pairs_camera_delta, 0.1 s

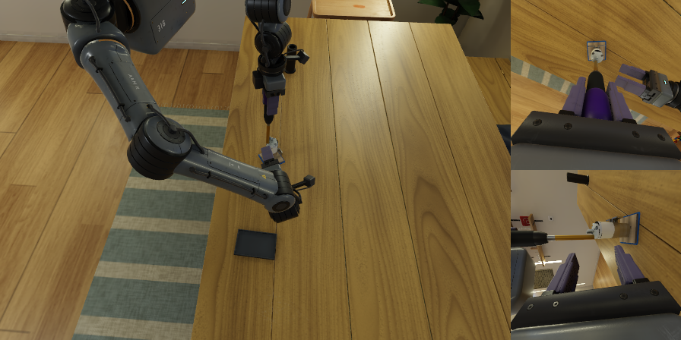R 42 -32 1014, -13 -59 80, 31 74 60, 60. L 40 -181 949, 0 58 81, 24 79 -56, 35. Base. Camera 918, 0 -58 -81

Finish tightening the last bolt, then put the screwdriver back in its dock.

R: position x=+0 y=+0 z=+0 rotation rx=+0.1 ry=+0.0 rz=+0.0 | L: position x=+0 y=+0 z=+0 rotation rx=-0.1 ry=+0.1 rz=-0.1 grip=-9 | base forward=+0 left=+0 turn_left=+0.0
